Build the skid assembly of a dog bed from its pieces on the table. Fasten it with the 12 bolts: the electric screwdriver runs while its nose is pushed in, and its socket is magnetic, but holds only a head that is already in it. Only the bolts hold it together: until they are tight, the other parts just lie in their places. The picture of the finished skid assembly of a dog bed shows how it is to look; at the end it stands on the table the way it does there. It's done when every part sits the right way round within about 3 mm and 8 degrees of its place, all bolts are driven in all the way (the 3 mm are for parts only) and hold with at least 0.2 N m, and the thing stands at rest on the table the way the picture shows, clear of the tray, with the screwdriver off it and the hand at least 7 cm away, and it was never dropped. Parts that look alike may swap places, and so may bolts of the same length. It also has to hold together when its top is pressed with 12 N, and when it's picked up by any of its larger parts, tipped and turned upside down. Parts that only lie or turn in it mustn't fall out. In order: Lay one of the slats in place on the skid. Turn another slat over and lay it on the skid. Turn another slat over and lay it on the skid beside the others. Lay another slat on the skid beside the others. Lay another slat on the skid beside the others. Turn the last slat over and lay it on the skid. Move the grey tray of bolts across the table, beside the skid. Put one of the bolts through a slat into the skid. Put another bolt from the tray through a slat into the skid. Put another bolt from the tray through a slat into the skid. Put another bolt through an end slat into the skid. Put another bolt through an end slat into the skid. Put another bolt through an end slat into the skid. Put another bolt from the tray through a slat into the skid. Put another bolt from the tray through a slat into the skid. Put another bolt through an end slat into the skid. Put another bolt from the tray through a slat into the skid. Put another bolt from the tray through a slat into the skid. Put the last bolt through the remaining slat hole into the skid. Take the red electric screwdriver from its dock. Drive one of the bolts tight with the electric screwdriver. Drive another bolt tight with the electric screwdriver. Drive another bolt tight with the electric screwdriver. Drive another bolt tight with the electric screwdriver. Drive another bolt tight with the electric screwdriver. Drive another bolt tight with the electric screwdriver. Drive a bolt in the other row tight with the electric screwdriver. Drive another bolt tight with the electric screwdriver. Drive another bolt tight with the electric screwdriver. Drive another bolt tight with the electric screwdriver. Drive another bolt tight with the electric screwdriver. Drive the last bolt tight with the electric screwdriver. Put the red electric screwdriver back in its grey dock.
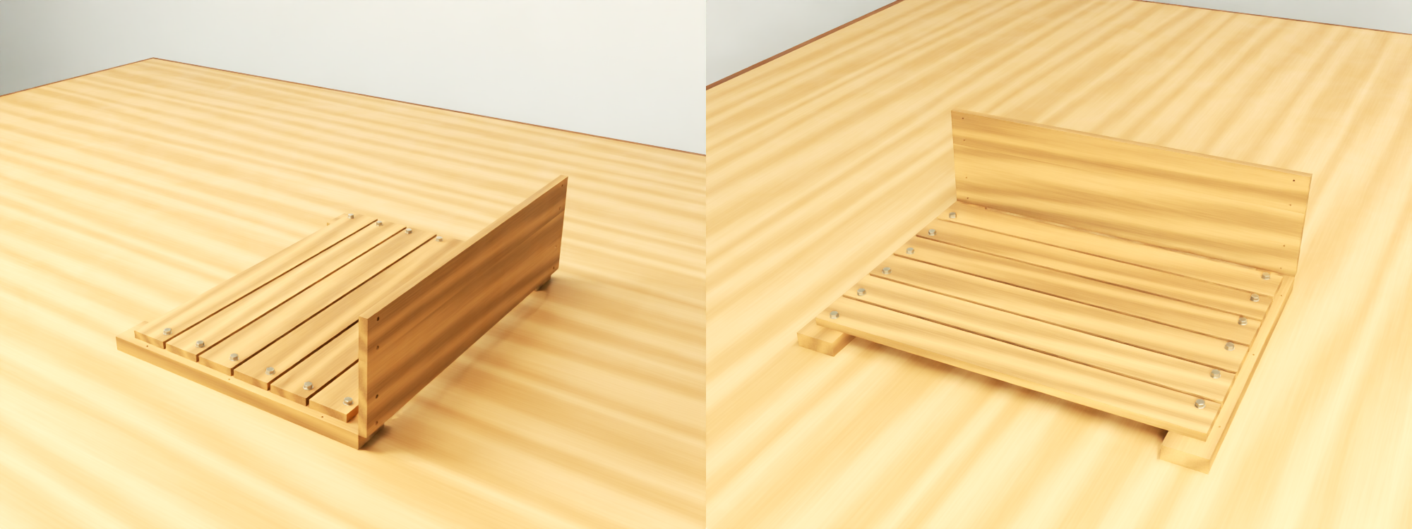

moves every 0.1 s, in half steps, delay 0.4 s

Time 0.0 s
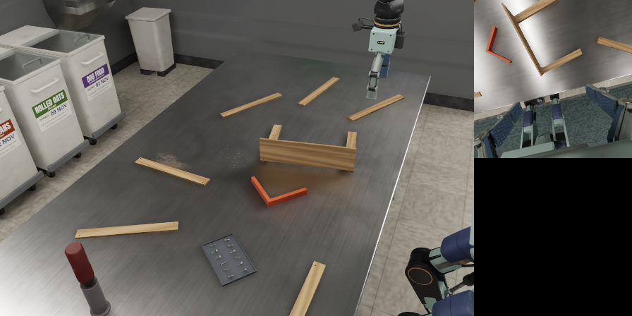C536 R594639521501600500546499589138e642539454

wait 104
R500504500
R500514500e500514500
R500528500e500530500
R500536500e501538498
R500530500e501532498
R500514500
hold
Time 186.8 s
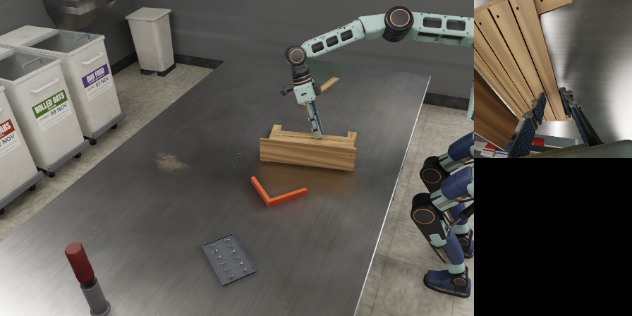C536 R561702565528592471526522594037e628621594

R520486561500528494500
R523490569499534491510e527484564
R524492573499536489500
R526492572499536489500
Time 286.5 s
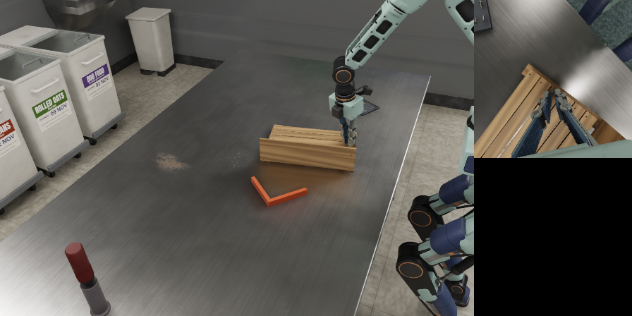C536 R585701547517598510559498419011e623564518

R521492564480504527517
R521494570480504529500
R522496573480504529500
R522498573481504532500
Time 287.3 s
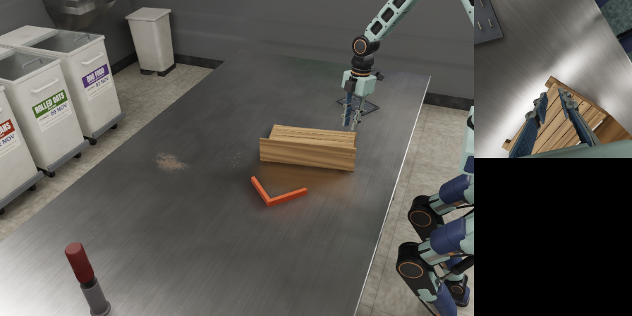C536 R592696570485598488555498417028e645559545

R520502572481504532500
R523502571483504532500
R525504570483504532500
R525506570483504532500
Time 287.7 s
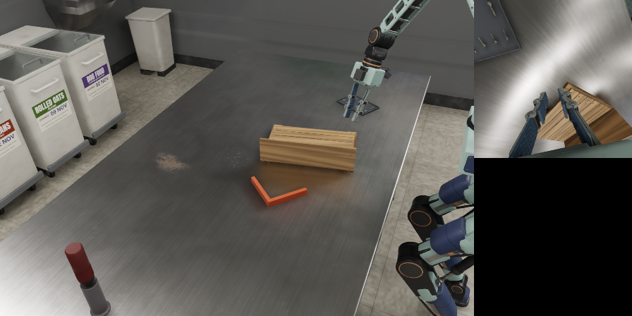C536 R597697585463590475553498415028e660565564

R523508569483504532500
R521510568483506532500
R521510568483506532500
R521512568484504530500
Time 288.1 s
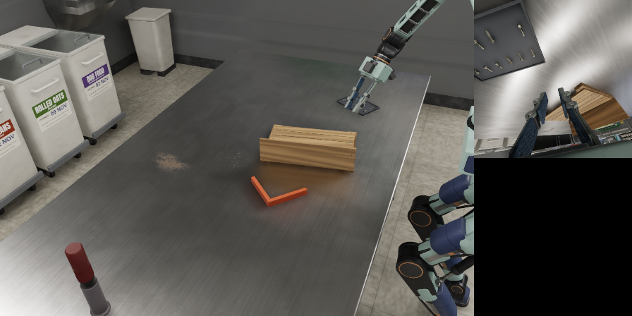C536 R602697600443575465551499414028e676578579

R521512564484504528500
R519514557487504527500
R515516549490504522500
R508518528494504513500
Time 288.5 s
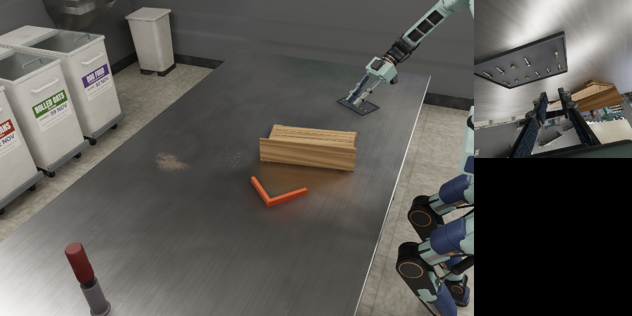C536 R606700615427555459549499413028e687598590

R504518508
hold
R500504500
hold
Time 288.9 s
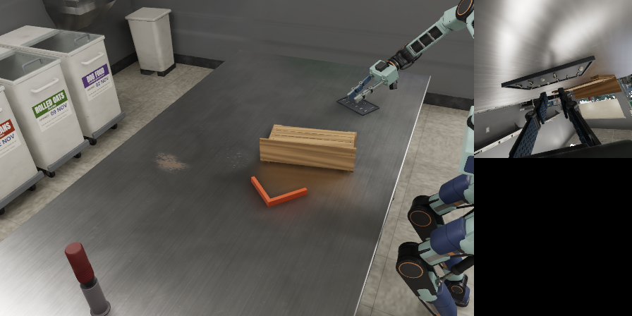C536 R610703625419539457547500412028e691616595

hold
hold
hold
hold
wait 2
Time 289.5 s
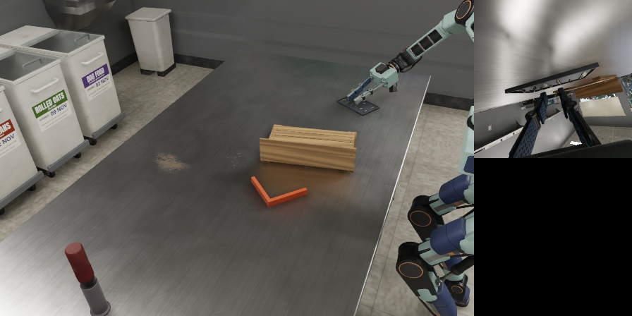C536 R610704625418539457546500411028e691617595

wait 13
R500500500500500500483
R498504499
R498506499
R498508499
R498506499
R498508499
R500508500
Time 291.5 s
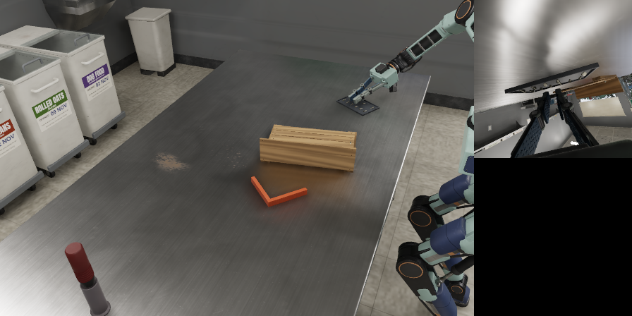C536 R610705625418539457546500411012e691617596

R500508500
R500508500
hold
R500502500498500499489
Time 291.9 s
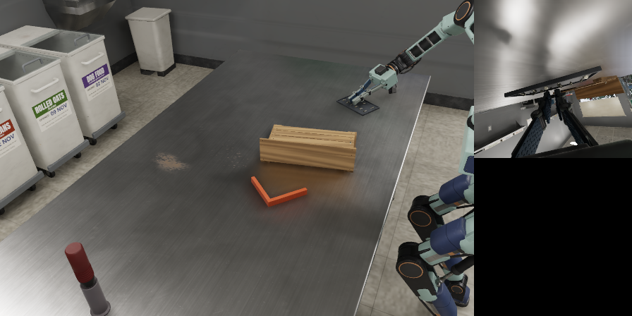C536 R609706625418539457546500411011e691618596

hold
R498502499500500500500
R498502499502500501500
hold
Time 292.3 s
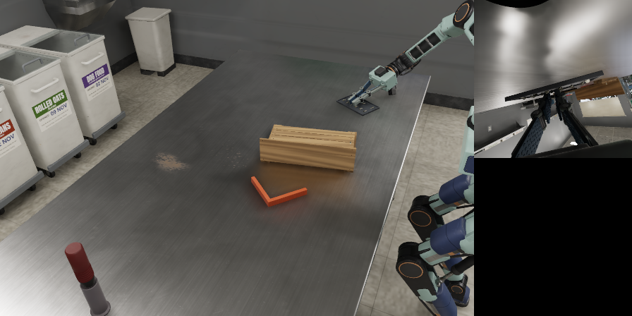C536 R609707625418539457546500411011e690619596

hold
hold
hold
hold
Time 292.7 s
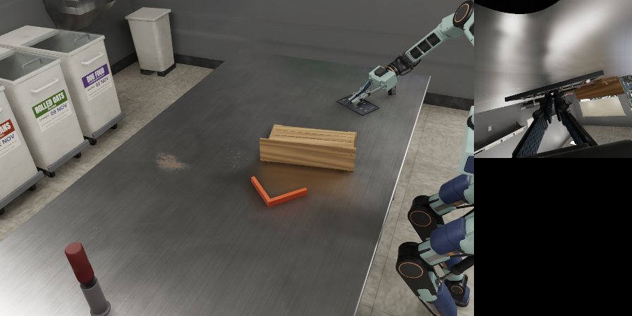C536 R609708625418539457546500411006e690619596

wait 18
R500496500
R501486498
R497476491502500494500
R490474473507500485500e499432485
R484478454512500477500
R483482444516500472500
R480484441516498470500
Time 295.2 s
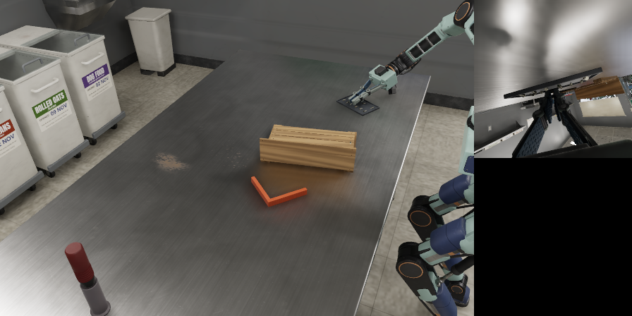C536 R609706625419539457546500411006e691618596

R480488439515498467500
R482490439515500467500
R480490439515500467500
R480490439515500467500
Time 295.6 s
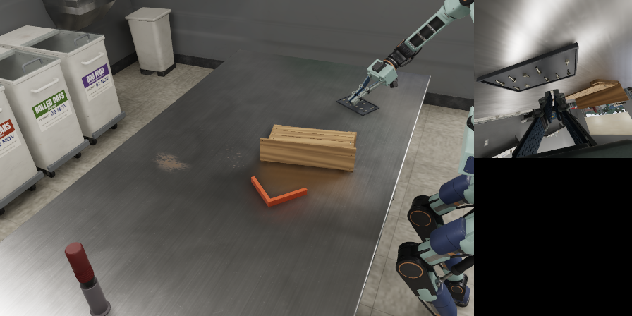C536 R606701615427557463546500411006e688600591

R480490439516498465500
R479490436518498466500
R477492437517500468500
R479494438515500467500
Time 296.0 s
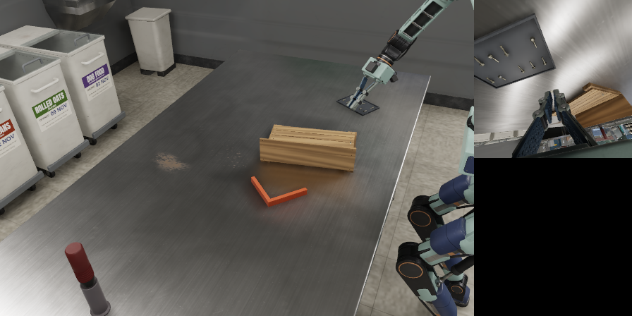C536 R601699600445578472546500411006e674575576

R482494439515500467500
R480494439515500467500
R479494438517500468500
R479498438518500466500
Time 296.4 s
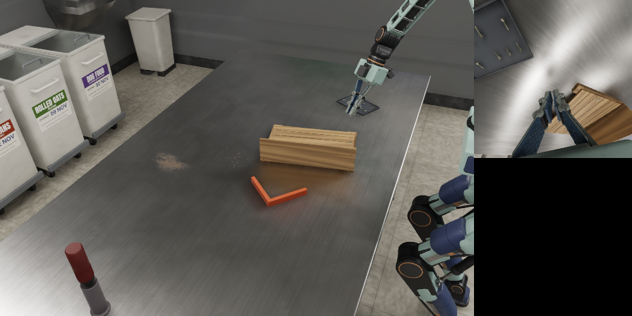C536 R597697588463591481546500411006e662565564

R479500436516500465500
R480502439515500467500
R482506441517500468500
R482510446516500472500
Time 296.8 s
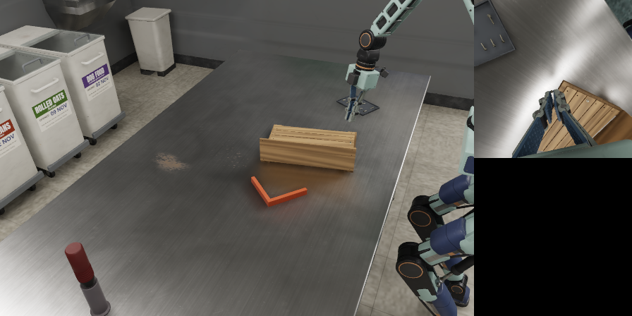C536 R592696573489599494546500411006e641558540

R485516451513500475500
R491520465508500482500e459524471
R495522484
R499518496
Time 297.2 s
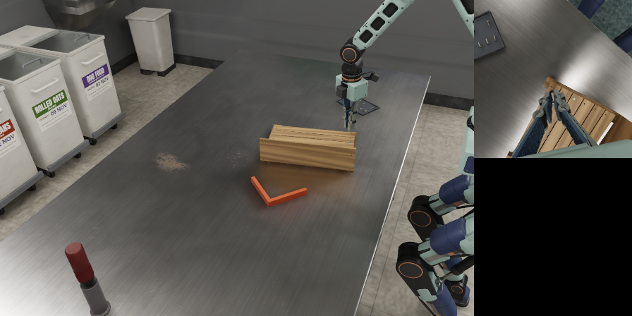C536 R588696560512599506546500411006e628561523

hold
R500502500
hold
hold
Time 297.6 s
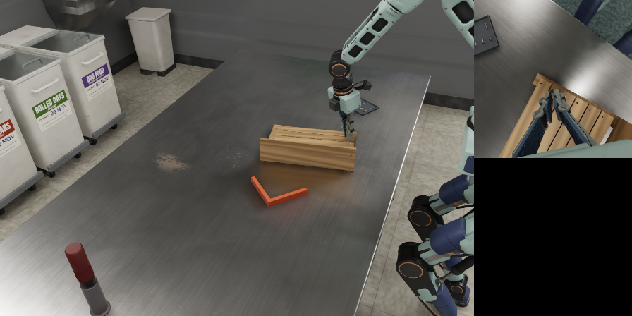C536 R587701556520597510546500411006e621566520

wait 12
R500502500502500494500
R502504501503500491500
R500506500503500492500
R500504500501500496500
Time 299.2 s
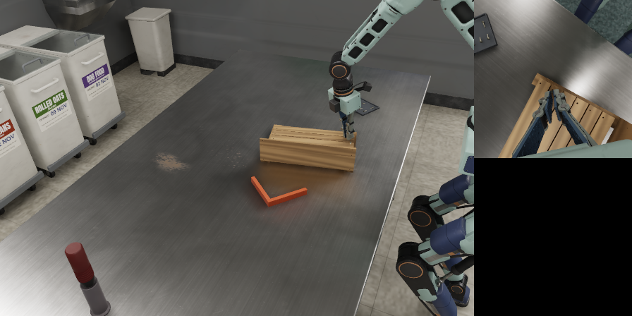C536 R587701556520597510546500411006e621566520

R500502500503500497500
R500502500504498499500
R500502500505498504500
R499502502504500508500
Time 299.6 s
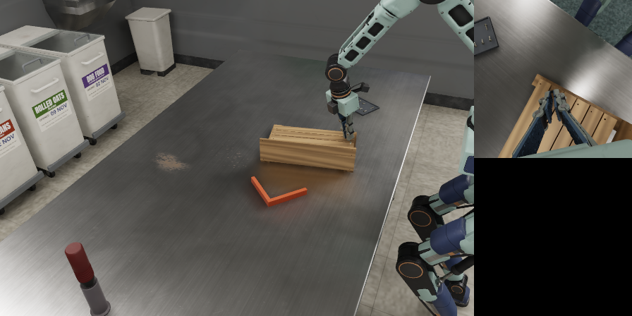C536 R587702556525596511545499411006e619568519

R499502502497500508500
R499502502494500506500
R498502499491500501500
R498500499491500497500
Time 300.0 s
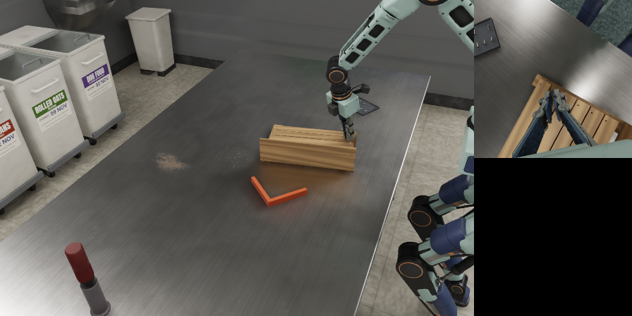C536 R587702556524596515546502411006e619568517

R500500500494500494500
R501502498499500491500
R501502498503500491500
R501502498507500492500
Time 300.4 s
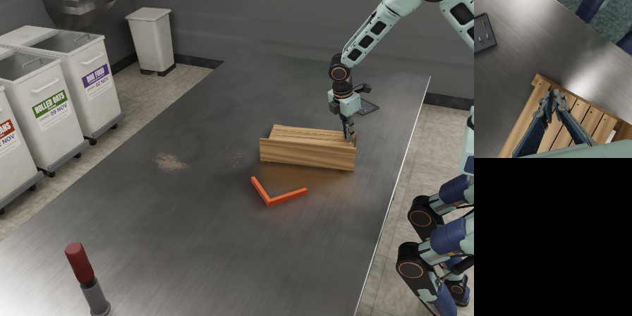C536 R587702556522597509546498411006e620567521

R502502501507500498500
R502502501508500503500
R502502501503500505500
R502502501496500505500
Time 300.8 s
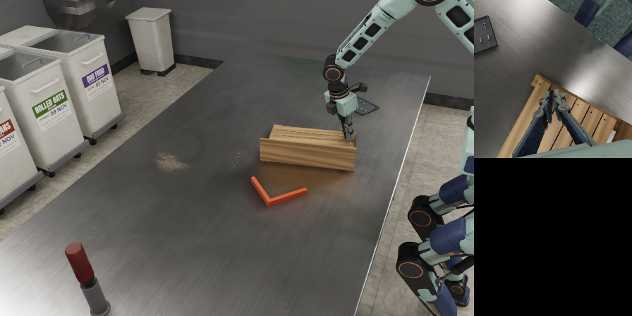C536 R587702556528595511546497411006e617569519

hold
R500504500
hold
hold
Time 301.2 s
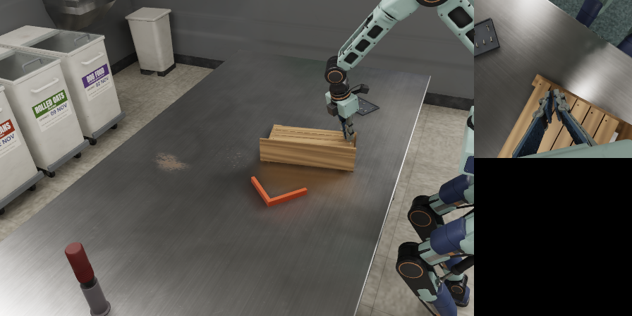C536 R587702556525596512546500411006e618568519

hold
hold
Re480512451
hold
hold
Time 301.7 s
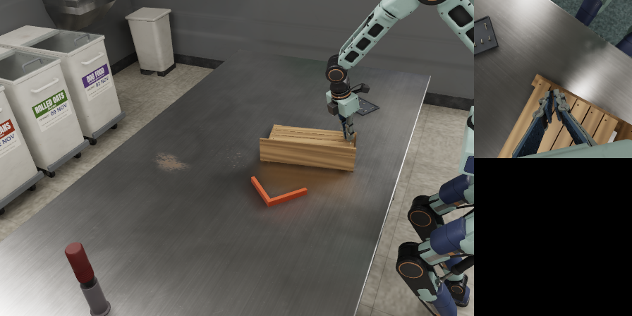C536 R587702556524596512546499411006e619568519

hold
hold
hold
hold
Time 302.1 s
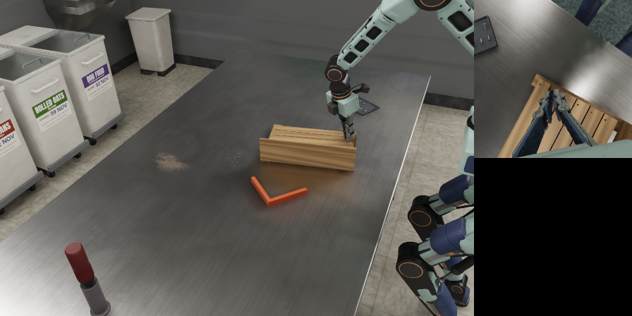C536 R587702556524596512546499411006e616569513

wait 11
R500504500500500500514
R500504500500500500505
hold
hold
hold
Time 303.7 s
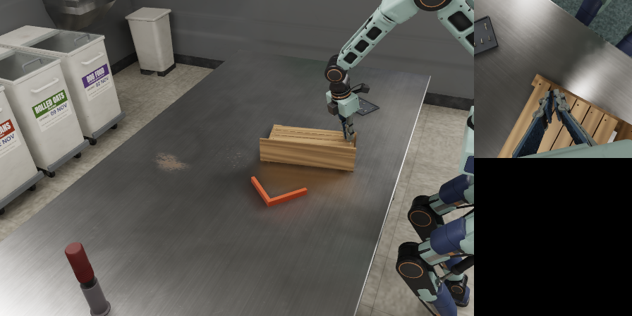C536 R587702556524596512546499411006e616569513

hold
R500504500
R498498499
R496492499
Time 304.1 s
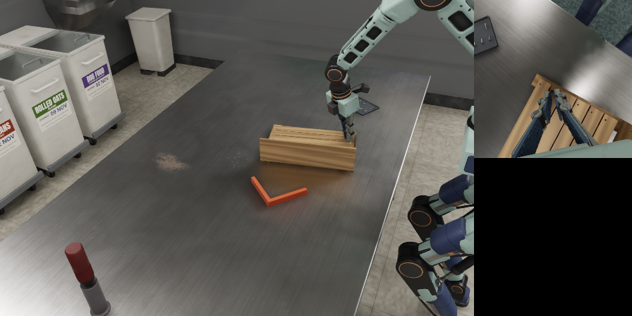C536 R587702556524596512546499411010e616569513

R496484499
R497480501
R504482520495500509500
R509484541489500520500
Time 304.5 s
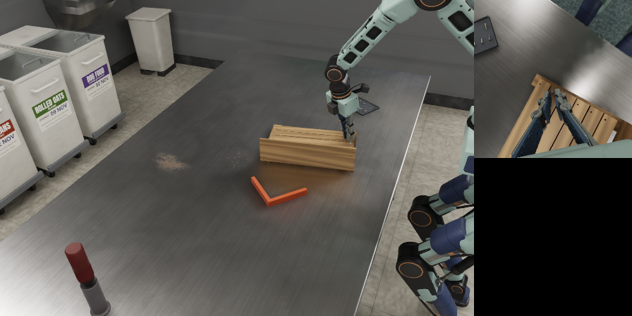C536 R586702556524596512546499411011e617569513

R517488556484498528500
R518492561483498532517
R518496565483500532500
R518496567483500532500
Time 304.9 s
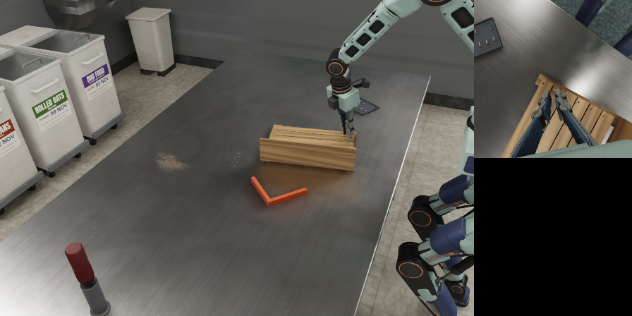C536 R587698560518598508546499411011e622565517

R518498567483498532500
R518500567483498532500
R518502567482500534500
R520502568482500534500
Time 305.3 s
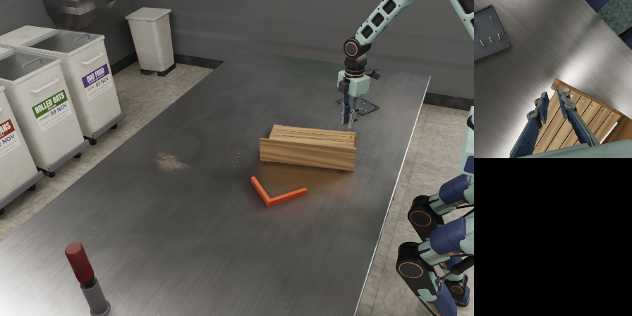C536 R591697572497600497547499412029e631561530

R518502567482498534500
R516504565482498534500
R518504565482500534500
R520502566482500534500
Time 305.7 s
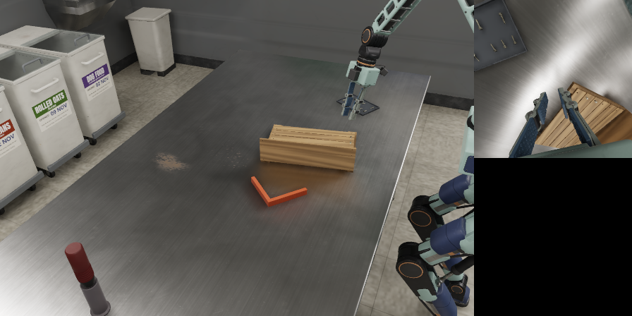C536 R594697586473595484547499412028e644562550

R518504565482498534500
R516506565483498532500
R518506565483500532500
R518506565483500532500
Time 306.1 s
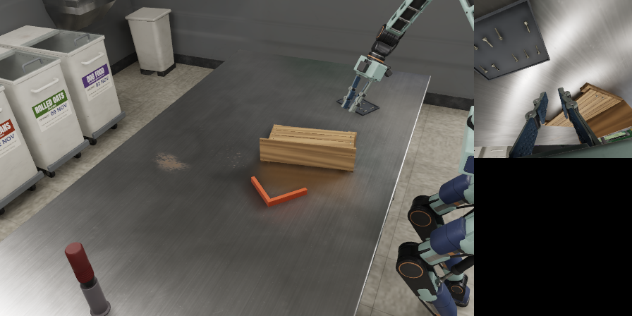C536 R599697602449581471549499413028e661573573

R518510565483500532500
R515514562483500532500
R513516555484500528500
R512518546488500523500
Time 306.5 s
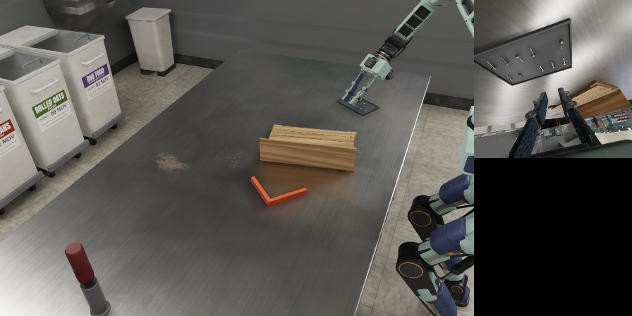C536 R603699616432562460550499413028e672592587

R508520528493502515500
R503520509
R500510500
R500504500
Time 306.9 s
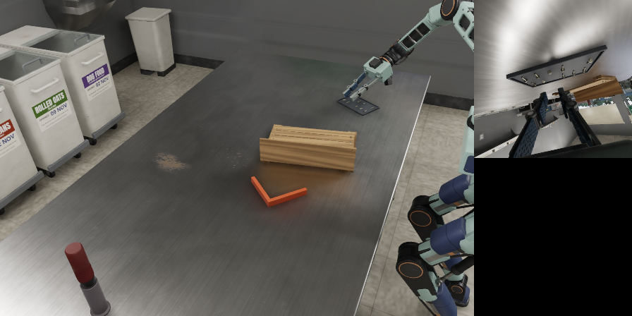C536 R606701627423544454551499414028e677610595

R500502500500500500500
hold
hold
hold
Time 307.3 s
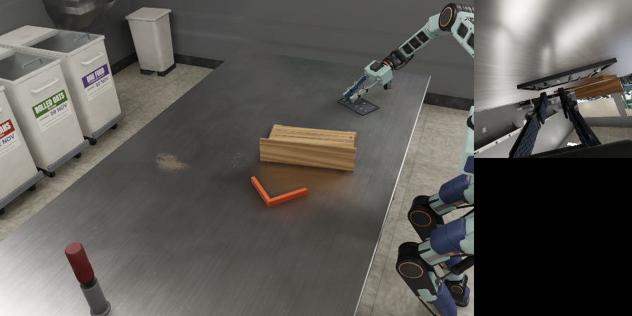C536 R606704630420539454550500413028e679620597

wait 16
R500500500500500500483
R499502502
R497506503500502500500
R499508502
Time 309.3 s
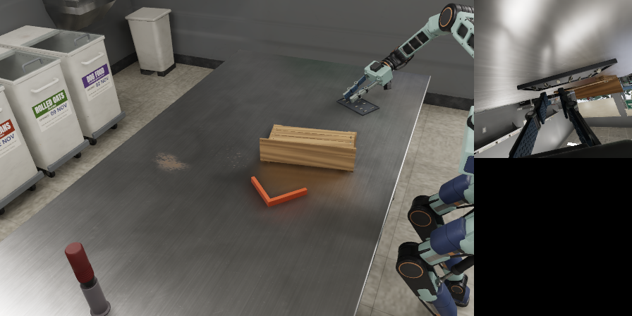C536 R606705630420539454550500414028e679620597

R500506500
R502506501
R500508500
R500508500
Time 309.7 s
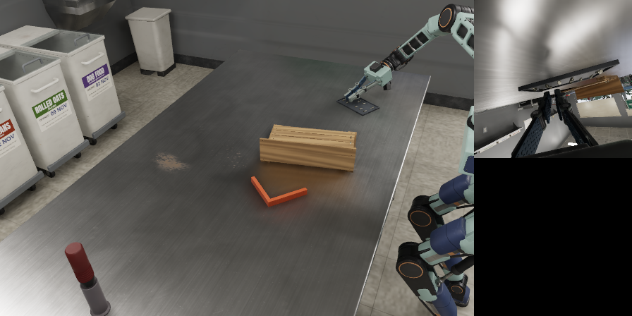C536 R606705630420539454550500413011e679621597

R500508500
R499506502
R499502502498500499489
hold
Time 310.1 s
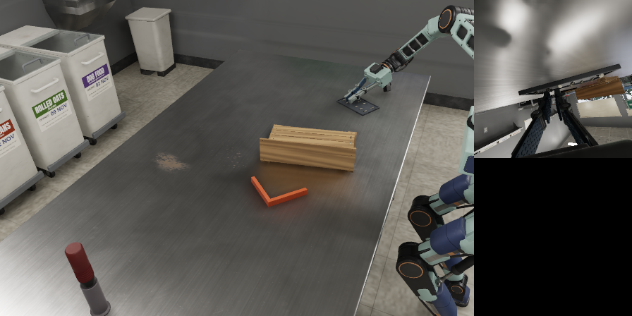C536 R606707630420539454550500413011e679622597

R500504500
R501504498502500501500
hold
hold
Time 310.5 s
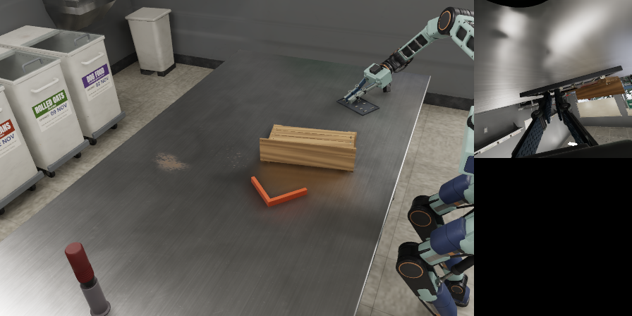C536 R606708630420539454550499413007e678623597

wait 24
R500502500
R500494500
R498482499501500498500
R483474488504498493500
R463476473510494484500
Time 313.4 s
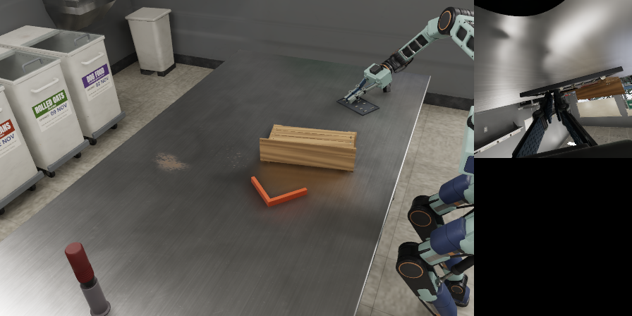C536 R606708630420539454550500413006e679623597

R446480461514490477500
R439484456515488473500
R434488452518488472500
R431492449520488473500
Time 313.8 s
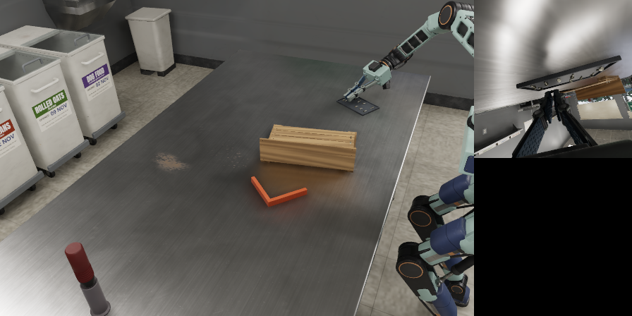C536 R602703628423545454551500414006e675614595

R429490447520488473500
R429490447520486473500
R429490447522486473500
R425490447523488474500
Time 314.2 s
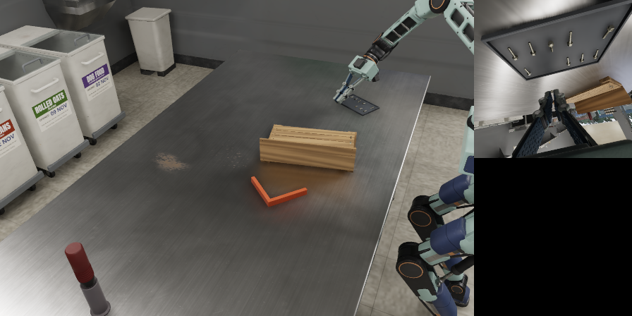C536 R590701619436562455557500418006e665601591

R427492448523488474500
R431494449523488474500
R431492449525488477500
R431492447525488477500
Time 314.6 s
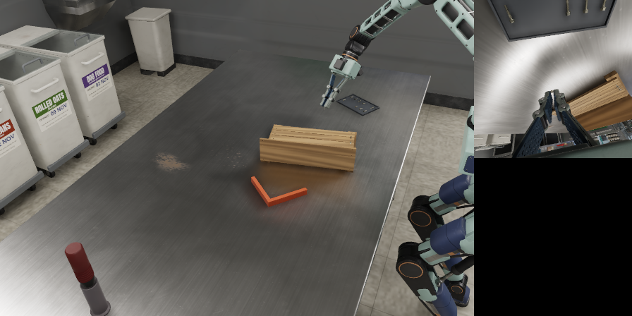C536 R575699607454580461565500424006e648589579

R430492445525488477500
R429494447526488479500
R429494447526488479500
R431496447526488479500
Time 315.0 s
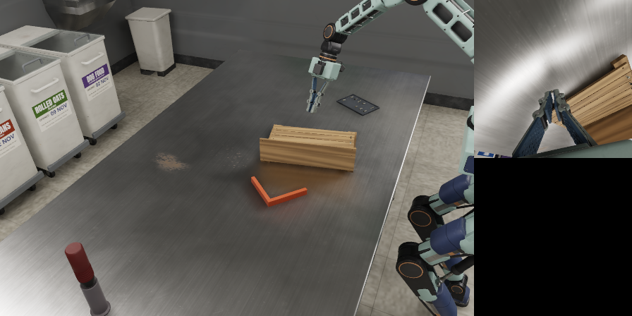C536 R558697595475594475573500432006e627583560

R429498447528486480500
R431500449530486480500
R434504452529488482500
R439508456524490485500
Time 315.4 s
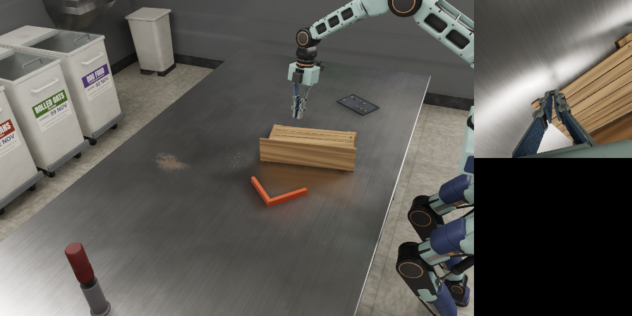C536 R544695585491599489578501438006e615585548

R448512466521490488500
R456516473518492491500
R474520483510496495500
R491520495
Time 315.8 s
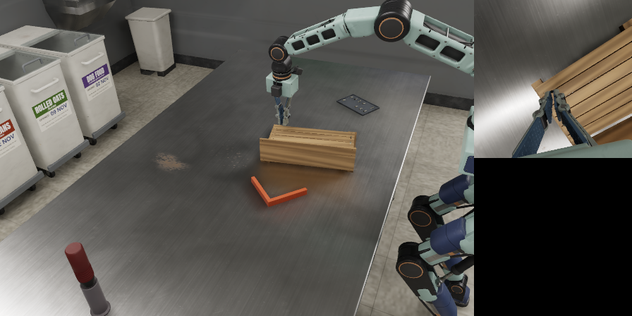C536 R528696573507599512584501446006e599599529

R500514500
hold
hold
hold
